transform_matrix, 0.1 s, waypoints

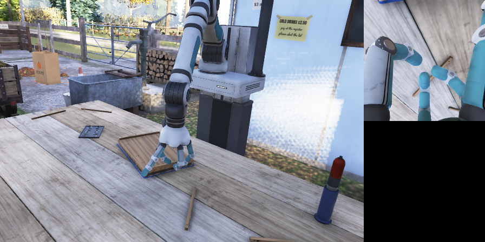R 596 242 843, 0 0 -100, -18 98 0, 22, tips 0 -19 133, 109 -35 133, 11 15 133, -11 16 133, -112 -36 130. Base. Camera 1182 763 1293, -72 -61 -34, -66 75 5
matrix: -0.984 -0.180 -0.005 0.596 -0.180 0.984 -0.002 0.242 0.005 -0.001 -1.000 0.843; gripper: 0.022; thumb: 0.000 -0.019 0.133; index: 0.109 -0.035 0.133; middle: 0.011 0.015 0.133; ring: -0.011 0.016 0.133; little: -0.112 -0.036 0.130
base: 0.000 0.000 0.000

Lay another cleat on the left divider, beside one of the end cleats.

matrix: -0.883 -0.469 0.000 0.647 -0.468 0.883 0.005 0.315 -0.002 0.004 -1.000 0.818; thumb: 0.000 -0.020 0.133; index: 0.112 -0.036 0.130; middle: 0.011 0.016 0.133; little: -0.113 -0.037 0.129
